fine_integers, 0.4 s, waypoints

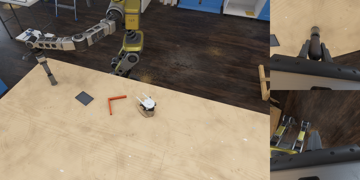R 341 -205 282, 0 0 -100, 50 -87 0, 0. L 496 492 164, -1 0 -100, 63 -77 0, 32. Base. Camera -194 1357 1002, 5 -64 -76, -100 -8 -1
34116,-20507,28187,30326,8066,-37,0,49633,49154,16386,-29580,-10543,114,3195,0,0,0

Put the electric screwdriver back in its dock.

34089,-20523,28192,30326,8067,-32,0,49662,49087,14970,-29589,-10532,108,2198,-12,0,1
